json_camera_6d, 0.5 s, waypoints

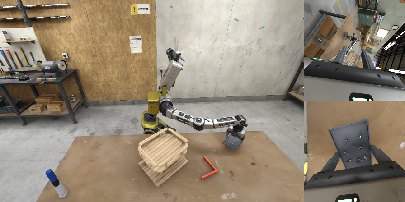R 649 318 1154, 4 86 51, 61 38 -69, 96. L 319 -394 1489, 60 70 -38, 24 -62 -75, 44. Base. Camera 944, -4 -86 -51
{"right": {"position": [0.649, 0.318, 1.154], "rotation": [0.791, -0.336, 0.512, 0.611, 0.382, -0.693], "gripper": 0.096}, "left": {"position": [0.319, -0.394, 1.489], "rotation": [0.760, -0.356, 0.543, 0.245, -0.618, -0.747], "gripper": 0.044}, "base": [0.000, 0.000, 0.000]}

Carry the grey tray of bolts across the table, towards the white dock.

{"right": {"position": [0.648, 0.307, 1.149], "rotation": [0.791, -0.335, 0.512, 0.611, 0.382, -0.694], "gripper": 0.086}, "left": {"position": [0.318, -0.394, 1.489], "rotation": [0.760, -0.356, 0.543, 0.244, -0.619, -0.747], "gripper": 0.044}, "base": [0.000, 0.000, 0.000]}
